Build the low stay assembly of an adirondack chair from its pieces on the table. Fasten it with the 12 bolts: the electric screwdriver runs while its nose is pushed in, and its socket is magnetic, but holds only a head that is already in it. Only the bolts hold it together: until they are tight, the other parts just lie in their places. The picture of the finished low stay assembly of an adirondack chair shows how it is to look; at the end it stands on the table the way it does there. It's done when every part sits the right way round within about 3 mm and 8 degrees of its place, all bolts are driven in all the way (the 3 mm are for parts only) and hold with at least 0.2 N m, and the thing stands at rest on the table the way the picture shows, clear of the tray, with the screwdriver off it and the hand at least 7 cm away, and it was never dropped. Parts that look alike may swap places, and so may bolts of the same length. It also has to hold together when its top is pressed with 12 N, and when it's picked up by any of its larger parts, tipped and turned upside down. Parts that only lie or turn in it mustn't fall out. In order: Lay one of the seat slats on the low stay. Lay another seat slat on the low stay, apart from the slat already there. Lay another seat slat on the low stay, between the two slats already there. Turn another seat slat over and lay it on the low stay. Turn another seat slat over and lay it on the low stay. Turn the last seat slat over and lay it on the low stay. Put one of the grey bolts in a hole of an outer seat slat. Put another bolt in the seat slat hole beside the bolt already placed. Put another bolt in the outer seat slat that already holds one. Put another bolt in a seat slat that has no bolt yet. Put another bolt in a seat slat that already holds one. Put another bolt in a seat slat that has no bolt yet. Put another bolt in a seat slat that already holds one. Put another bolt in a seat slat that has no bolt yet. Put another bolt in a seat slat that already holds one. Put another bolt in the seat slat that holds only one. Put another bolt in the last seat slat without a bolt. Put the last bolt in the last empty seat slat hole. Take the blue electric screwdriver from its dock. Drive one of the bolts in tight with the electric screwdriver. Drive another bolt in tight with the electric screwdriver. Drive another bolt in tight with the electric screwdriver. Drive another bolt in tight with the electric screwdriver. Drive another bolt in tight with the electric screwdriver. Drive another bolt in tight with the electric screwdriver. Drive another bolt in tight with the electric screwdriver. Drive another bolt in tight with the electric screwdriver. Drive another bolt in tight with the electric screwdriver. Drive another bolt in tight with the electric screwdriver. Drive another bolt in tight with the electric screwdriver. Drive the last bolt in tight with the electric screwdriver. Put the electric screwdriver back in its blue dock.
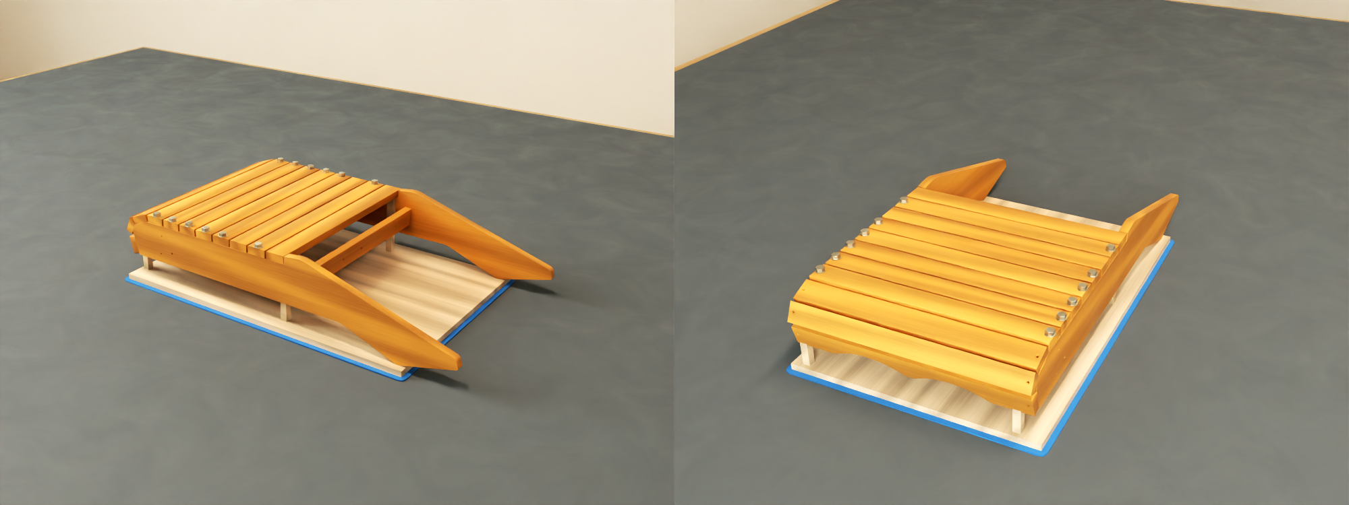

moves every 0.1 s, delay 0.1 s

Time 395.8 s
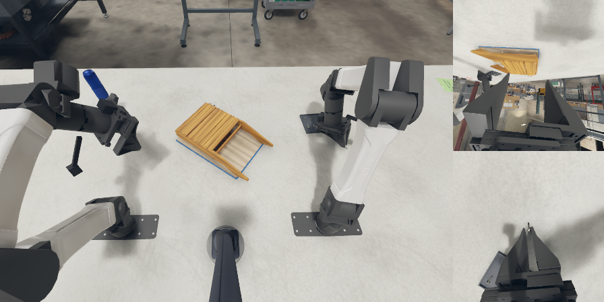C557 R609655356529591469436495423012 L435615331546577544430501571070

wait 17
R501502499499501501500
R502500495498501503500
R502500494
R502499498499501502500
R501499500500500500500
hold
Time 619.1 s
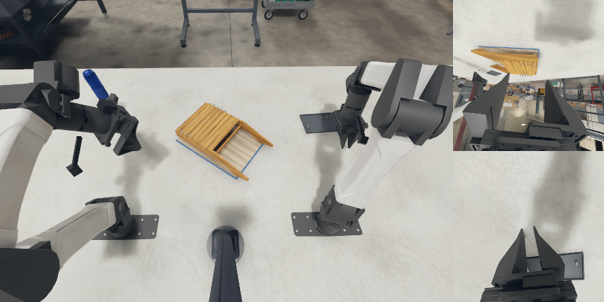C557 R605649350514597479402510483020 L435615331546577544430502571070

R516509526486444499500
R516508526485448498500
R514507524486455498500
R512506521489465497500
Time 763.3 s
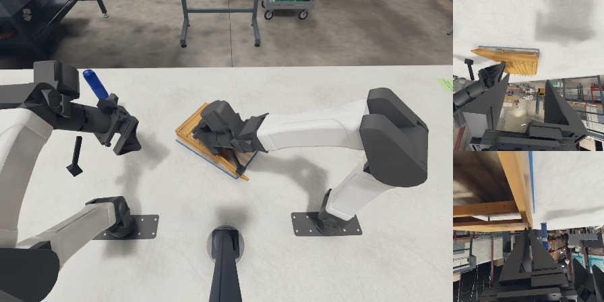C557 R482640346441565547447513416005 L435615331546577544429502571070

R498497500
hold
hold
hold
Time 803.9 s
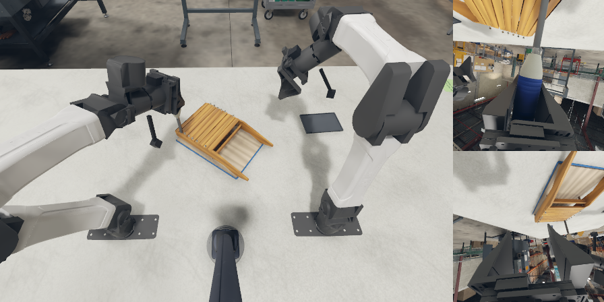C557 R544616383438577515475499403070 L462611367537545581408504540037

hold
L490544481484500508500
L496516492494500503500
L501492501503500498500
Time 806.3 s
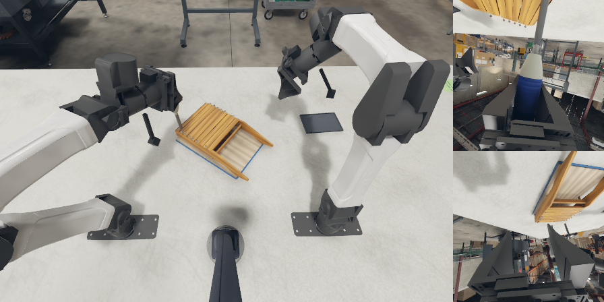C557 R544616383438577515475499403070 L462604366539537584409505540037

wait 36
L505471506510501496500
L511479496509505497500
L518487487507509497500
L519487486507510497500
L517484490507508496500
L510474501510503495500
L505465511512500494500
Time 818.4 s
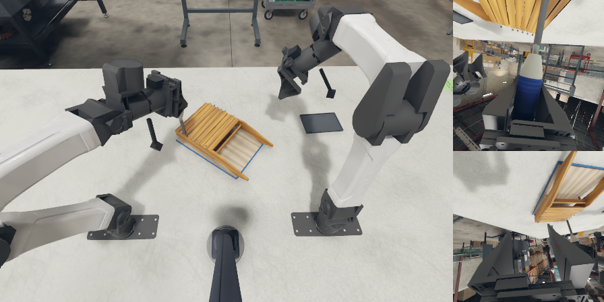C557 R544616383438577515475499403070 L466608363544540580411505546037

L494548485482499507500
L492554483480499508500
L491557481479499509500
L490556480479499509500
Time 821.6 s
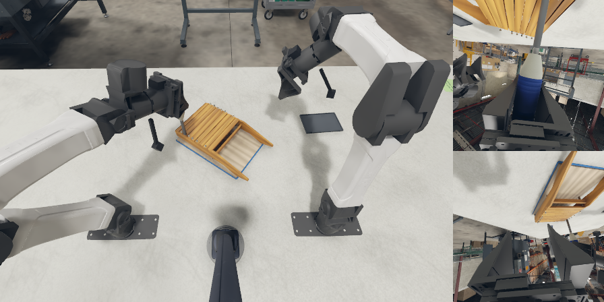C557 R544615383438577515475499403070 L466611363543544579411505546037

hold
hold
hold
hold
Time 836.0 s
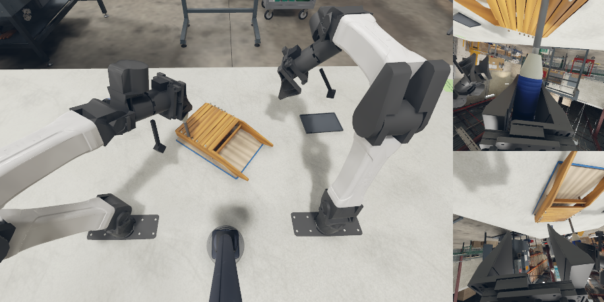C557 R544615383438577515475499403070 L469610361548543577413507550037

L488554480480499510500
L488553480
hold
hold
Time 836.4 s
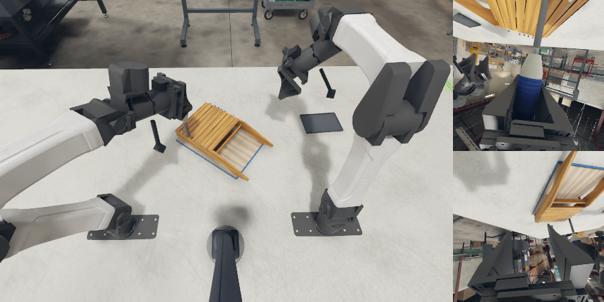C557 R544615383438577515475499403070 L469610361547543577413507550037

hold
hold
L489553479
hold
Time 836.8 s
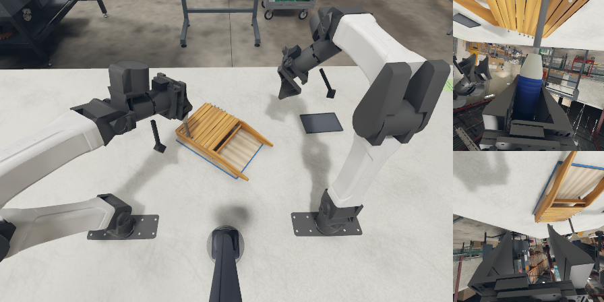C557 R544615383438577515475499403070 L469610361547543577413507550037

hold
L488553480480499510500
L488554480
hold
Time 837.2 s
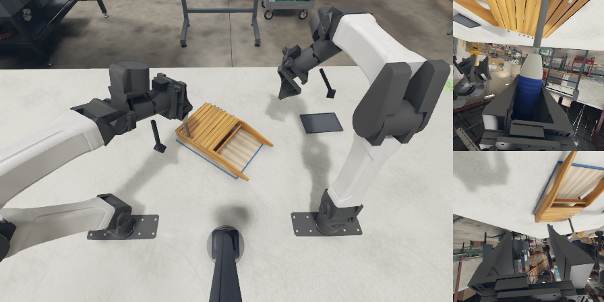C557 R544615383438577515475499403070 L469610361547543577413507550037

hold
hold
hold
L489554480
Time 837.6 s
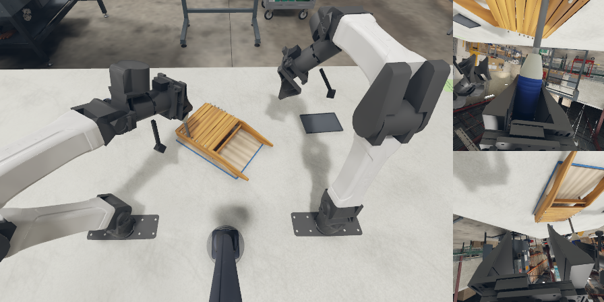C557 R544615383438577515475499403070 L469610361547544577413507549037

hold
hold
L488553479
hold
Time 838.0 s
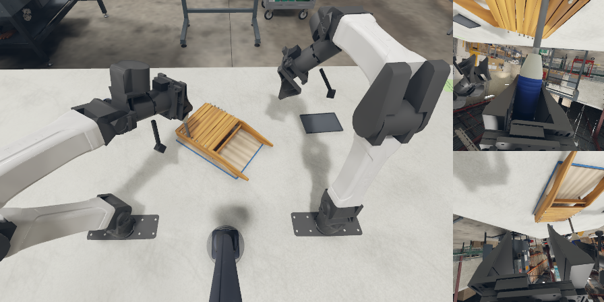C557 R544615383438577515475499403070 L469611361547544576413507550037

L487553479480499510500
L488554479
hold
L488554479
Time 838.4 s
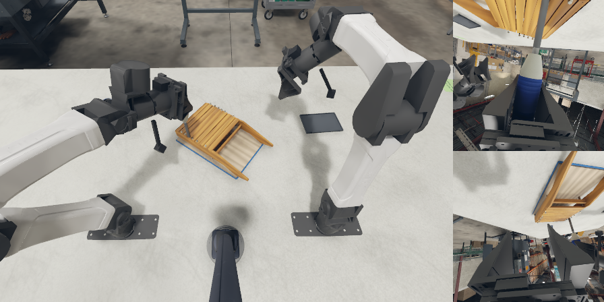C557 R544615383438577515475499403070 L469611361547544577413507549037

hold
hold
L488554479
hold
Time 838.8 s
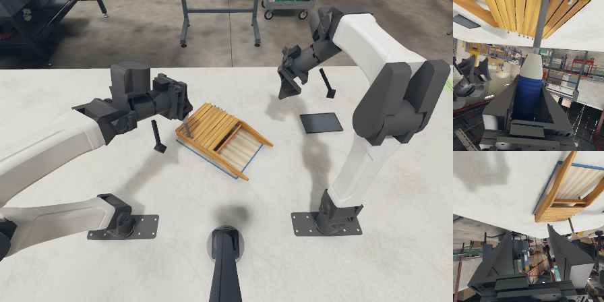C557 R544615383438577515475499403070 L469611361547544576413507549037

hold
hold
hold
hold
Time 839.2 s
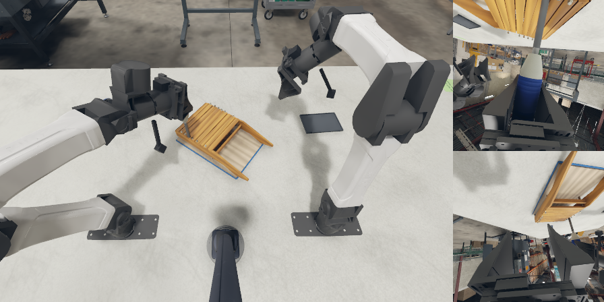C557 R544615383438577515475499403070 L469611361547544576413507549037

hold
hold
hold
hold
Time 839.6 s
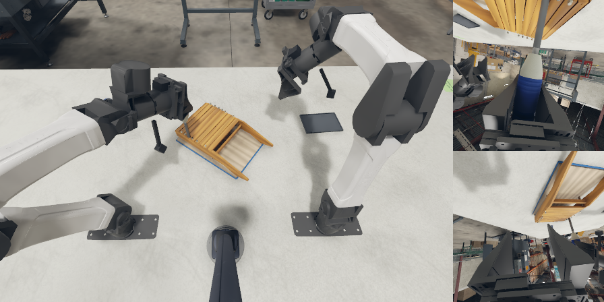C557 R544615383438577515475499403070 L469611361547544577413507549037

hold
hold
hold
hold
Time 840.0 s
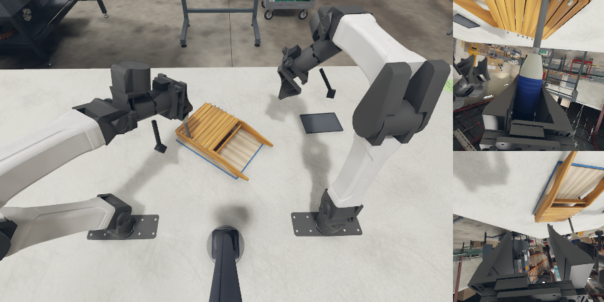C557 R544615383438577515475499403070 L469611361547544577413507549037

L488550480482500510500
L492526489490500505500
L496498499500500500500
L499481504506500496500
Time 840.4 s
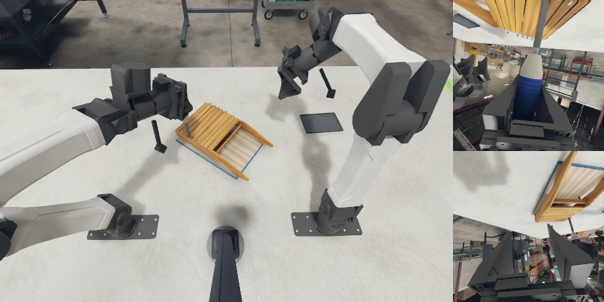C557 R544615383438577515475499403070 L469611361547544577413508549037

L501468505511500493500
L502468506511500493500
L503468507512500493500
L505451508517500490500
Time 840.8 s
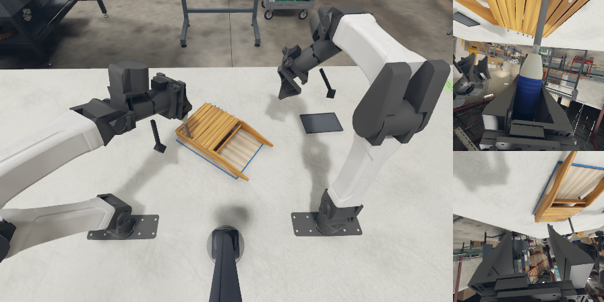C557 R544615383438577515475499403070 L469609361547542578413508549037

L507432509523500487500
L507425508525500486500
L506424507
L504436504520500489500
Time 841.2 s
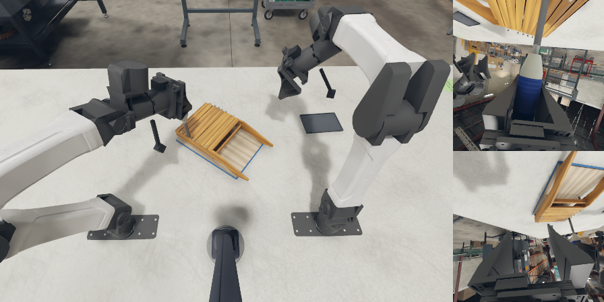C557 R544615383438577515475499403070 L469608361548540578413509549037

L502457500513500493500
L502469501509500496500
L503473504
hold
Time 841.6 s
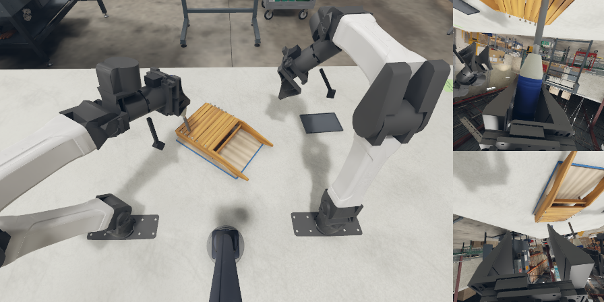C557 R544615383438577515475499403070 L469602360549534580413508549037

hold
hold
hold
hold
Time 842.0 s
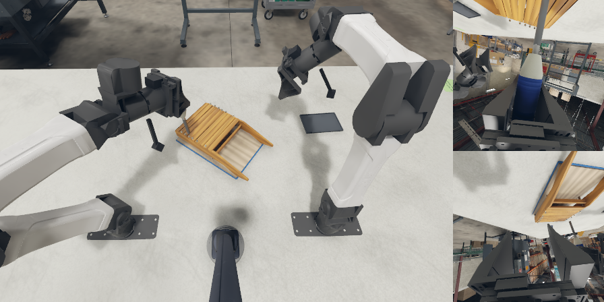C557 R544615383438577515475499403070 L469603360549536580413508549037

hold
hold
hold
hold
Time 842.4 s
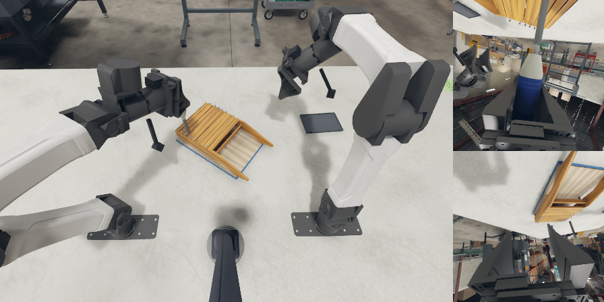C557 R544615383438577515475499403070 L469603360549536580413508549037

hold
hold
hold
hold
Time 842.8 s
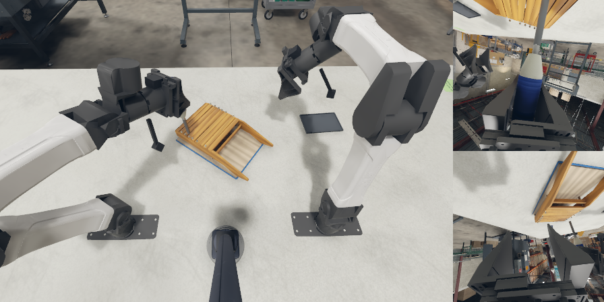C557 R544615383438577515475499403070 L469603360549536580413508549037

hold
L505468507
L511469505511502498500
L518471503511505500500
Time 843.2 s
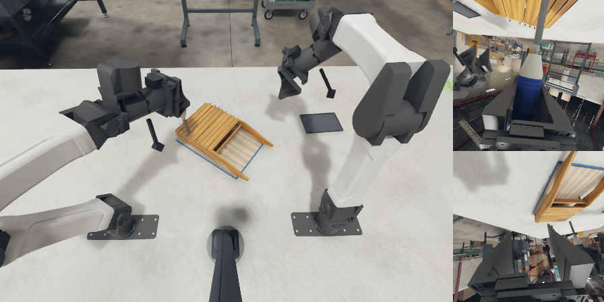C557 R544615383438577515475499403070 L469603360549536580413508549037

L520476501510506501500
L518479502509505500500
L514469506511503497500
L511458510513501494500
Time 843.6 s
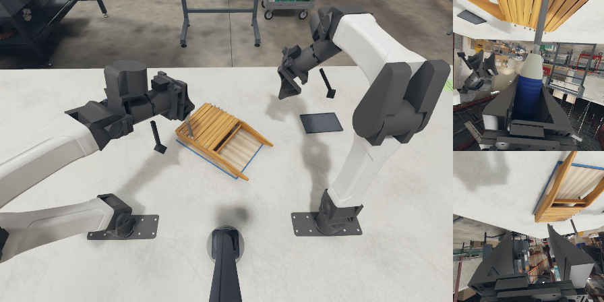C557 R544615383438577515475499403070 L473605358552538577416506554037

L508458511
L506462510512500492500
L505463510
hold
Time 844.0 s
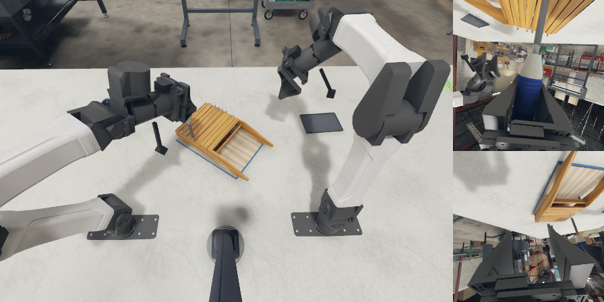C557 R544615383438577515475499403070 L473606357552538576417506555037

hold
hold
hold
hold
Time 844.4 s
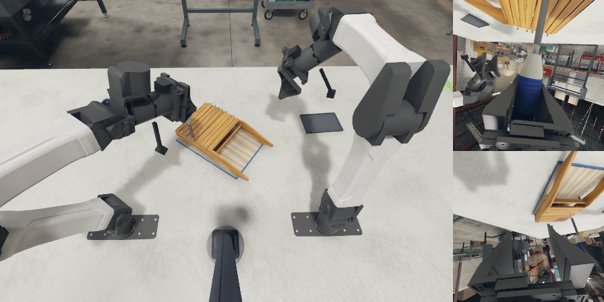C557 R544615383438577515475499403070 L473606357552538576416506555037

hold
L506463510512500493500
L505463510513501494500
L504464511513501495500
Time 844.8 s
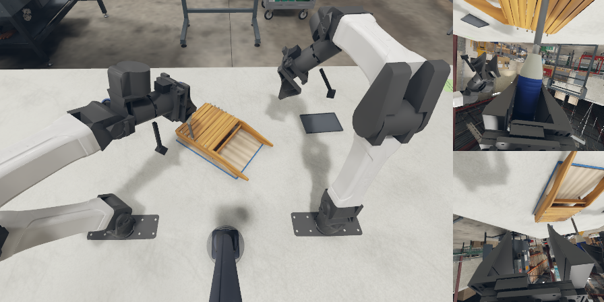C557 R544615383438577515475499403070 L473606357552538576416506555037

L504463511513501494500
L505463511512500493500
hold
hold
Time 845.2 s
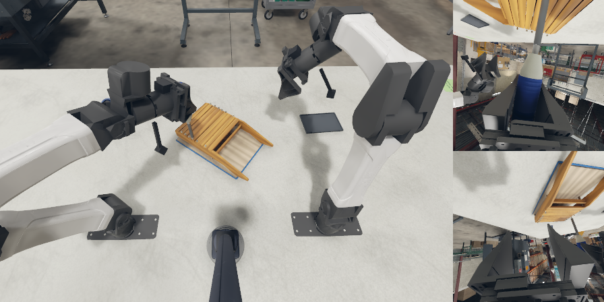C557 R544615383438577515475499403070 L473606357552538576416505555037

hold
hold
hold
hold
